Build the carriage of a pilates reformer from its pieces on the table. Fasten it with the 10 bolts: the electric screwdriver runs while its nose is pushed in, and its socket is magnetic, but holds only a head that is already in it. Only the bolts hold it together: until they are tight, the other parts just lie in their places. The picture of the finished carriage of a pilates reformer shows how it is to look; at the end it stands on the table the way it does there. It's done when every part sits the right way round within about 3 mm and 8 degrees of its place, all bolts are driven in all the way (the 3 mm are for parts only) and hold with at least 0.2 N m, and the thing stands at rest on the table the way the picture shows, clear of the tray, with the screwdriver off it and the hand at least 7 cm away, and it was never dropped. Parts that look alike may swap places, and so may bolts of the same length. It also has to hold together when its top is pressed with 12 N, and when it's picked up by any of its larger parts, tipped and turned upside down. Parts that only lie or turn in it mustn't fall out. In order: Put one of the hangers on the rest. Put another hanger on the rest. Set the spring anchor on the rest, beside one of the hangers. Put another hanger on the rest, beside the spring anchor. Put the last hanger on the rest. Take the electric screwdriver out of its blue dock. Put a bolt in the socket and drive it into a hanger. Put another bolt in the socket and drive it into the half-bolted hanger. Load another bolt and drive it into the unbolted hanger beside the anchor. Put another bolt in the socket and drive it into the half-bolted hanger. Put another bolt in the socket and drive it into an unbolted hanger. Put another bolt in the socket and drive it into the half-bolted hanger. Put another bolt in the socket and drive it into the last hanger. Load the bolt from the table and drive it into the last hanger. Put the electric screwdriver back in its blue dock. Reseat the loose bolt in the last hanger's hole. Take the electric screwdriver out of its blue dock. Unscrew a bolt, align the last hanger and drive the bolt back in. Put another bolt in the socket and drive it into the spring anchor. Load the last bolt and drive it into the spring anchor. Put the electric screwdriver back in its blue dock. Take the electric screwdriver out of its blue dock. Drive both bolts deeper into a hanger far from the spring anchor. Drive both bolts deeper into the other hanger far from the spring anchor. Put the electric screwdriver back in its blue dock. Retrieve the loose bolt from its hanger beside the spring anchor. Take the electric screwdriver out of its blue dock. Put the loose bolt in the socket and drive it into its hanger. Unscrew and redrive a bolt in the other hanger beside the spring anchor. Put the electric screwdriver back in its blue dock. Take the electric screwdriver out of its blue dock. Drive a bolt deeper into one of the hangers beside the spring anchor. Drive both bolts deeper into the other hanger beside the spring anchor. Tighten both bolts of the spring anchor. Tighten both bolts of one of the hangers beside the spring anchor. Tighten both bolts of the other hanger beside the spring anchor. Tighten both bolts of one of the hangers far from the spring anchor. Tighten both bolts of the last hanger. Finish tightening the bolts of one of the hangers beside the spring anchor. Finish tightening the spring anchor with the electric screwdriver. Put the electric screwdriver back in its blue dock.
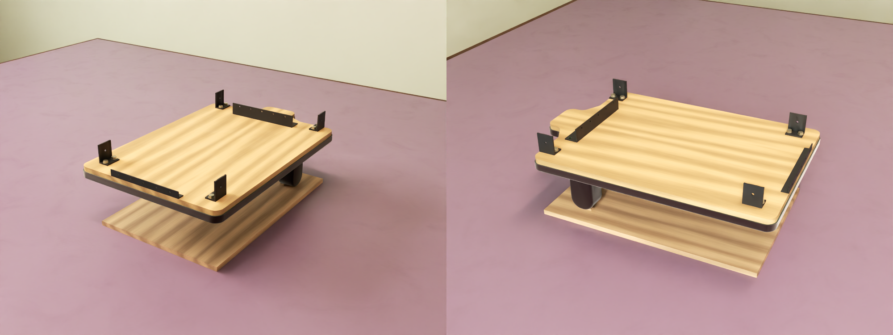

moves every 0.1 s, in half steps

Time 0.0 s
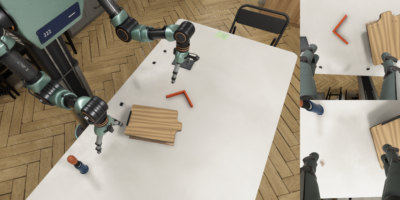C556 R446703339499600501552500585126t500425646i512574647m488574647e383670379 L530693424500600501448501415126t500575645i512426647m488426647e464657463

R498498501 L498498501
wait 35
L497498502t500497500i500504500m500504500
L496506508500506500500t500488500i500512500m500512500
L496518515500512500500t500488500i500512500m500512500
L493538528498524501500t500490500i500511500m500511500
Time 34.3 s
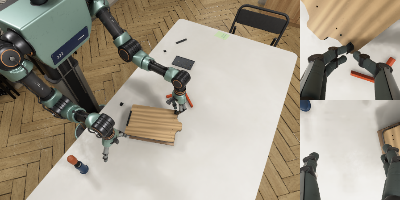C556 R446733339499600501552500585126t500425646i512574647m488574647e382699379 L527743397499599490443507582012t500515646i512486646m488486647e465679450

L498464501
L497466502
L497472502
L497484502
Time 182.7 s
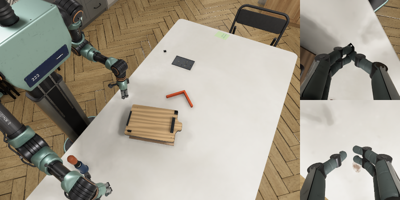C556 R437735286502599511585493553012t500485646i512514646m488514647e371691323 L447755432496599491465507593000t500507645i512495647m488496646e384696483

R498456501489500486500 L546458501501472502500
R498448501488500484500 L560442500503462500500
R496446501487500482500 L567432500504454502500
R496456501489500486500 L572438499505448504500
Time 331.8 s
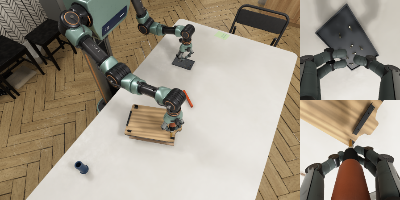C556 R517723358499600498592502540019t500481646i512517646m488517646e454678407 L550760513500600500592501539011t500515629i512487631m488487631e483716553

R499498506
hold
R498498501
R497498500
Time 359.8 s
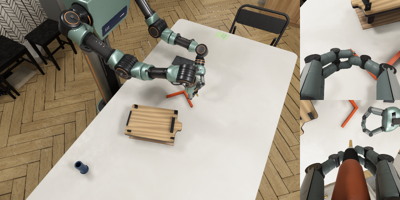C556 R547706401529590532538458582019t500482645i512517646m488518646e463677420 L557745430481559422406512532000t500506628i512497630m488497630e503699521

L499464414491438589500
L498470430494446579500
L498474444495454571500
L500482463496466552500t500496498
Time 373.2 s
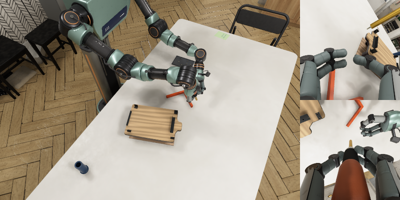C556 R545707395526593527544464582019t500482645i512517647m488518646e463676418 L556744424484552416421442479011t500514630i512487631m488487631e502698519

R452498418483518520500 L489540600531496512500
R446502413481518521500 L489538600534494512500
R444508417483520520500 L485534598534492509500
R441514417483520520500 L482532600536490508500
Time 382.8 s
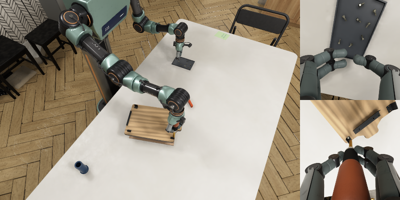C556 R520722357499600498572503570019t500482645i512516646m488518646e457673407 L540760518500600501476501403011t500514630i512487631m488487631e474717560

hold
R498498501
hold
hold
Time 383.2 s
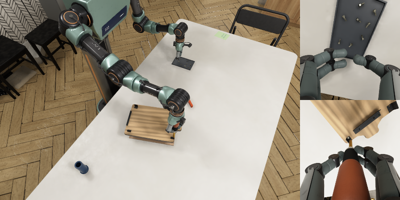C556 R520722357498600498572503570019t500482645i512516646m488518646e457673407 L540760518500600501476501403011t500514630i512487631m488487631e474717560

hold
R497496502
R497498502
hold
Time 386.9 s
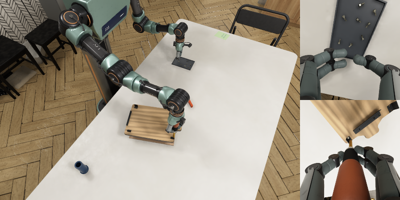C556 R520722357499600498572503570019t500482645i512516646m488518646e457673407 L540760518500600501476501403011t500514630i512487631m488487631e474717560

R496496501
R496498501
R497500502
hold
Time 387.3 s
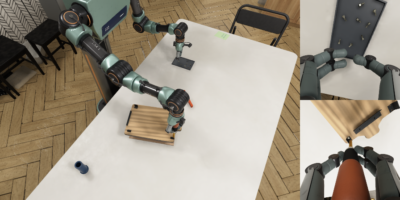C556 R520723357499600498572503570019t500482645i512516646m488518646e457674406 L540760518500600501476501403011t500514630i512487631m488487631e474717560

hold
hold
hold
hold
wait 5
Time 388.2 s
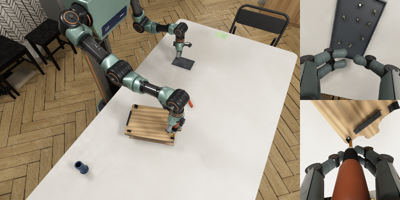C556 R520723357499600498572503570019t500482645i512516646m488518646e457674407 L540760518500600501476501403011t500514630i512487631m488487631e474717560

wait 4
R497498502
hold
R498498501
hold
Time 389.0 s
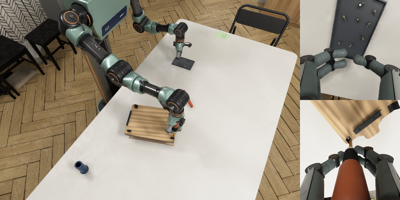C556 R520723357499600498572503570018t500482645i512516646m488518646e457674407 L540760518500600501476501403011t500514630i512487631m488487631e474717560

hold
hold
hold
hold
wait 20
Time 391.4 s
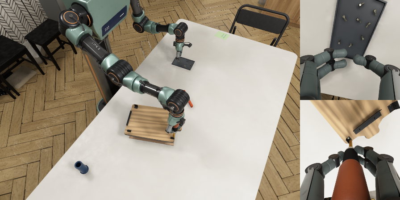C556 R520723357498600498572503570018t500482645i512516646m488518646e457673406 L540760518500600501476501403011t500514630i512487631m488487631e474717560

hold
hold
hold
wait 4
R497498502
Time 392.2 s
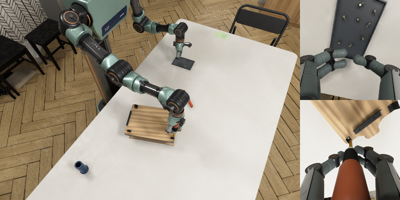C556 R520723357498600498572503570018t500482645i512516646m488518646e457673406 L540760518500600501476501403011t500514630i512487631m488487631e474717560

R498498504
R499498506
R499496506
R498496507
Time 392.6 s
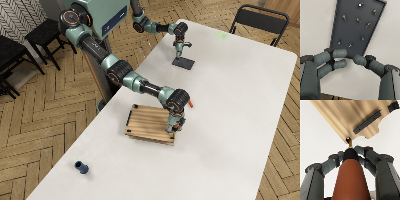C556 R520723358498600497572503570018t500482645i512516646m488518646e457674407 L540760518500600501476501403011t500514630i512487631m488487631e474717560

hold
hold
R498498504
R498498501
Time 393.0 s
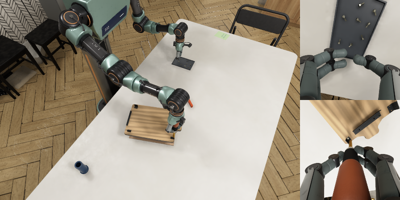C556 R520723358498600497572503570018t500482645i512516646m488518646e457674407 L540760518500600501476501403011t500514630i512487631m488487631e474717560

R497498500
R496500498
hold
hold
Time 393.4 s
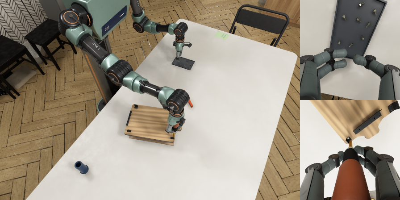C556 R520723357498600497572503570018t500482645i512516646m488518646e457674407 L540760518500600501476501403011t500514630i512487631m488487631e474717560

hold
hold
hold
hold
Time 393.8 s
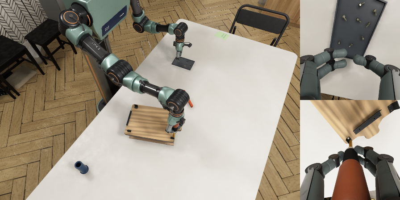C556 R520723357499600498572503570018t500482645i512516646m488518646e457674407 L540760518500600501476501403011t500514630i512487631m488487631e474717560

hold
R498498501
hold
hold
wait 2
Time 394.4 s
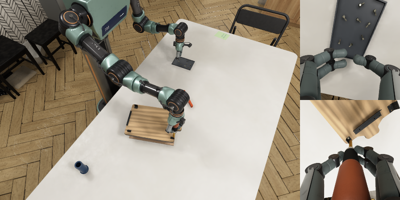C556 R520723357498600498572503570018t500482645i512516646m488518646e457673407 L540760518500600501476501403011t500514630i512487631m488487631e474717560

hold
hold
hold
hold
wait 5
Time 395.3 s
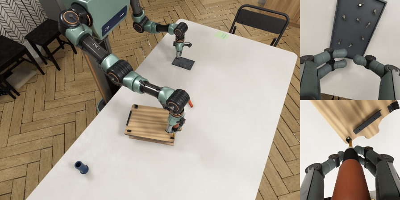C556 R520723357498600498572503570018t500482645i512516646m488518646e457673407 L540760518500600501476501403011t500514630i512487631m488487631e474717560

hold
hold
hold
hold
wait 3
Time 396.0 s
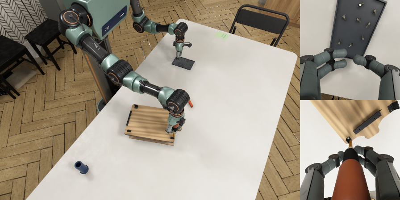C556 R520723357498600498572503570018t500482645i512516646m488518646e457673407 L540760518500600501476501403011t500514630i512487631m488487631e474717560

hold
hold
hold
hold
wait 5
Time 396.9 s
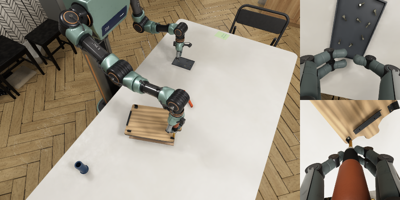C556 R520723357498600498572503570018t500482645i512516646m488518646e457673407 L540760518500600501476501403011t500514630i512487631m488487631e474717560

hold
hold
hold
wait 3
R497502502
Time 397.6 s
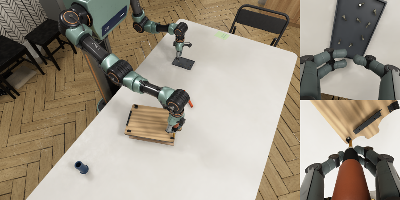C556 R520723357498600498572503570018t500482645i512516646m488518646e457673407 L540760518500600501476501403011t500514630i512487631m488487631e474717560

R497506502
R497510502
R496510501
R497510500
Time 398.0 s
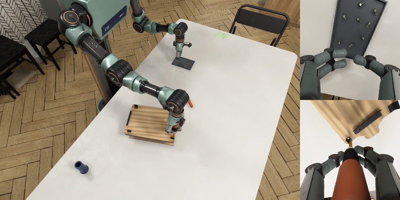C556 R520724358499600497572503570018t500482645i512516646m488518646e457674407 L540760519500600501476501403011t500514630i512487631m488487631e474717560

hold
hold
R497508502
Rt500532483
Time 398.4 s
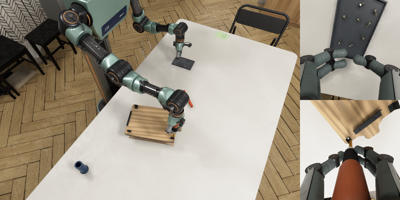C556 R520724357499600498572503570018t500482645i512516646m488518646e457673407 L540760519500600501476501403011t500514630i512487631m488487631e474717560

R497510502
hold
R496506501i500475488
R496500501
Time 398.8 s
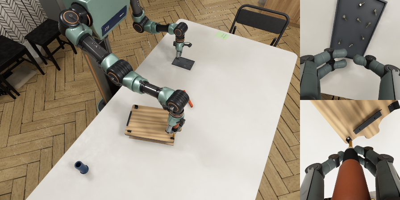C556 R520725358499600498572503570018t500482645i512516646m488518646e457674407 L540760519500600501476501403011t500514630i512487631m488487631e474717560

R496496501
R496492501
R496490501
hold
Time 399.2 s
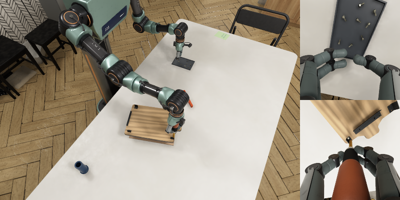C556 R520724357499600498572503570019t500482645i512516646m488518646e457674407 L540760518500600501476501403011t500514630i512487631m488487631e474718560

hold
hold
R497496500
R497502502
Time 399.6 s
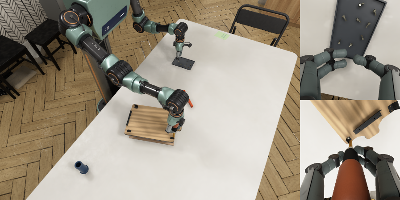C556 R520724357499600498572502570019t500482645i512516646m488518646e457674407 L540760518500600501476501403011t500514630i512487631m488487631e474717560

R497506502
R497510502
R498512501
hold
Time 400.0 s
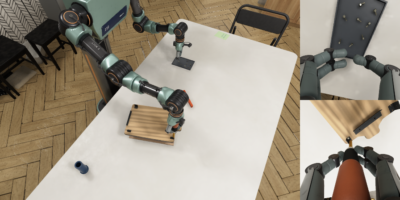C556 R520724357499600498572502570019t500482645i512516646m488518646e457674407 L540760519500600501476501403011t500514630i512487631m488487631e474717560

R498508501
hold
R498508501
R497510502
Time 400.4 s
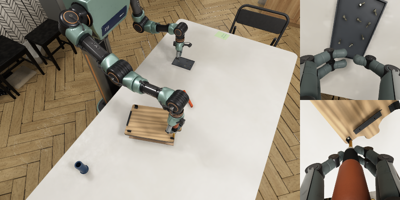C556 R520725357499600498572503570019t500482645i512516646m488518646e457674407 L540760519500600501476501403011t500514630i512487631m488487631e474717560

hold
hold
hold
R497500500
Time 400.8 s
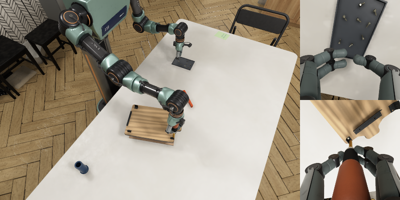C556 R520725358499600498572503570019t500482645i512516646m488518646e457674407 L540760519500600501476501403011t500514630i512487631m488487631e474717560

R497494500
R496492501
R496492501
hold
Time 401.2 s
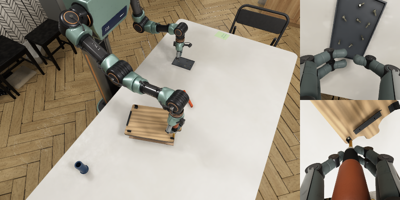C556 R520724357499600498572502570019t500482645i512516646m488518646e457674407 L540760518500600501476501403011t500514630i512487631m488487631e474718560

hold
hold
hold
R498496501
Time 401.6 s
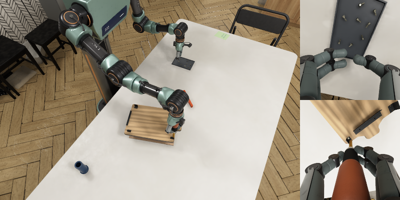C556 R520724357499600498572502570019t500482645i512516646m488518646e457674407 L540760518500600501476501403011t500514630i512487631m488487631e474717560

hold
hold
hold
hold
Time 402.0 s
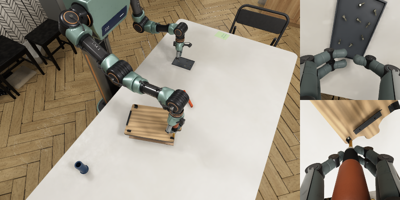C556 R520724357499600498572502570019t500482645i512516646m488518646e457674406 L540760518500600501476501403011t500514630i512487631m488487631e474717560

hold
hold
hold
hold
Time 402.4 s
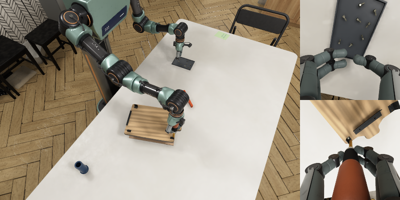C556 R520724357499600498572502570019t500482645i512516646m488518646e457674406 L540760518500600501476501403011t500514630i512487631m488487631e474717560

hold
hold
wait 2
R497500502
R497506502
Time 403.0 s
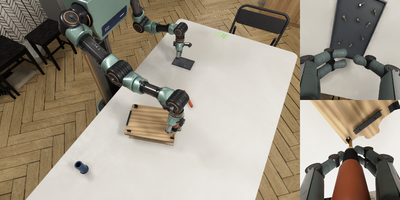C556 R520724357499600498572503570019t500482645i512516646m488518646e457674407 L540760518500600501476501403011t500514630i512487631m488487631e474717560

R497510502
R497512502
R498512501
hold
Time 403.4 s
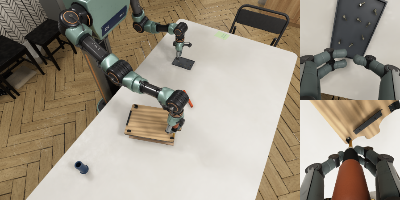C556 R520725358499600498572503570018t500482645i512516646m488518646e457674407 L540760519500600501476501403011t500514630i512487631m488487631e474717560

hold
hold
hold
R498500501
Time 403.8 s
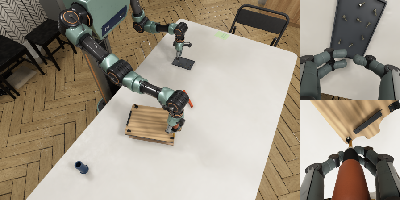C556 R520725357499600498572503570019t500482645i512516646m488518646e457674407 L540760518500600501476501403011t500514630i512487631m488487631e474717560

R497496500
R497492500
R497492500
hold
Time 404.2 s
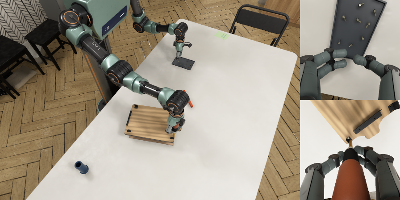C556 R520724357498600498572503570019t500482645i512516646m488518646e457674406 L540760518500600501476501403011t500514630i512487631m488487631e474717560

hold
hold
hold
hold
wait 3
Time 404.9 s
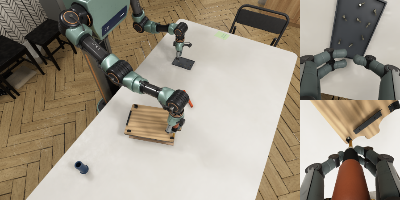C556 R520724357498600498572503570019t500482645i512516646m488518646e457674406 L540760518500600501476501403011t500514630i512487631m488487631e474717560

hold
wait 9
R498496501
hold
hold
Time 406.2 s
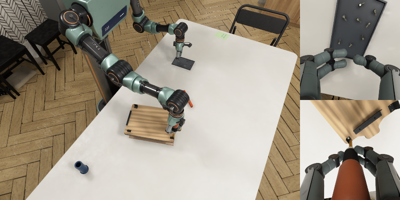C556 R520724357498600498572503570019t500482645i512516646m488518646e457673406 L540760518500600501476501403011t500514630i512487631m488487631e474717560

R498494501
hold
R498492501
hold
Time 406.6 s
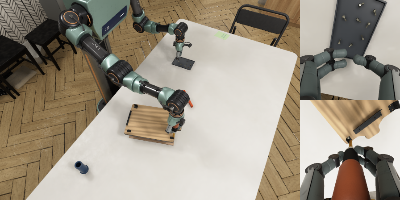C556 R520724357498600498572503570019t500482646i512516646m488518646e457673406 L540760518500600501476501403011t500514630i512487631m488487631e474717560

R497490502
R497488502
R498488501
R497492502
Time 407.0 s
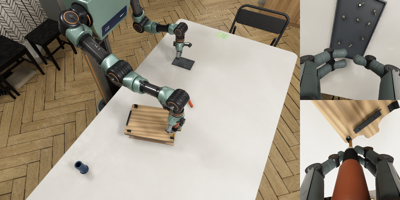C556 R520722357499600498572503570019t500482645i512516646m488518646e457673406 L540760518500600501476501403011t500514630i512487631m488487631e473717560

R497492502
R497490502
R497490502
R497490502
